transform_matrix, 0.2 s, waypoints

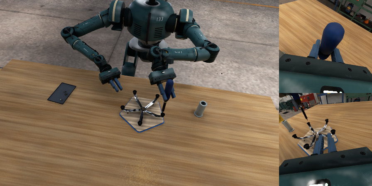R 520 -98 106, 71 67 -22, 69 -73 0, 13. L 626 154 217, 76 44 -47, 50 -87 0, 31. Base. Camera 1185 67 808, -68 -5 -73, -15 99 6
right matrix: 0.158 0.687 0.709 0.520 0.148 -0.727 0.671 -0.098 0.976 -0.001 -0.216 0.106; gripper: 0.013
left matrix: 0.410 0.497 0.764 0.626 0.233 -0.868 0.439 0.154 0.882 -0.003 -0.472 0.217; gripper: 0.031
base: 0.000 0.000 0.000

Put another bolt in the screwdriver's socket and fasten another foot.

right matrix: 0.157 0.687 0.710 0.520 0.147 -0.727 0.671 -0.098 0.977 -0.001 -0.215 0.106
left matrix: 0.404 0.520 0.753 0.626 0.243 -0.854 0.459 0.159 0.882 -0.003 -0.472 0.207; gripper: 0.000
